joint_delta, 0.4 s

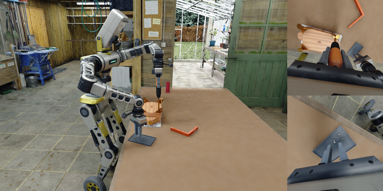R joints 78 58 -102 91 -97 67 -22, 445 -329 43, 0 0 -100, -84 55 0, 22. L joints 109 0 -103 67 -69 82 81, 486 -61 276, 5 -6 -100, 29 -95 7, 34. Torso joints 413. Base. Camera 850 -1301 646, -34 88 -32, 93 36 0

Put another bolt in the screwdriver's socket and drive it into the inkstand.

R500499500498501500499500 L489499494503492489502490 B500500500
